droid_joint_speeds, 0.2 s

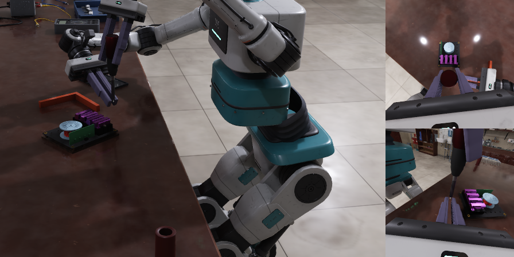R joints 56 28 -49 75 -62 89 -77, 447 -22 57, -39 80 -45, 90 44 0, 10. L joints 133 -3 -110 85 -65 91 -58, 450 1 193, 30 30 -91, 71 -70 1, 37. Torso joints 206. Base. Camera 589 1675 758, -20 -88 -42, -98 21 4

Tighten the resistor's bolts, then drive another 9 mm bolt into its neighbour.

[0.08, 0.04, 0.02, -0.10, 0.02, 0.12, -0.03, 0.92, 0.05, 0.06, 0.06, -0.03, 0.01, 0.07, -0.14, 0.80, 0.000, 0.000, 0.000, 0.00]
